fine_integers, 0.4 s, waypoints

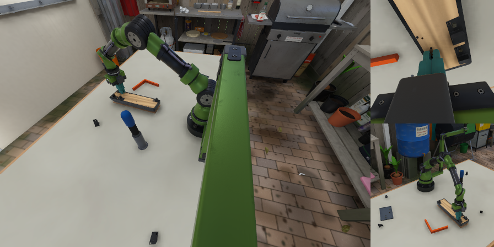R 526 -105 61, 7 -3 -100, 32 95 0, 5. Camera -3 427 540, 14 -60 -78, -97 -23 0
52618,-10520,6132,4963,30245,-261,454

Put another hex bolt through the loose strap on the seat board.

52555,-10543,5958,4935,30253,-289,0
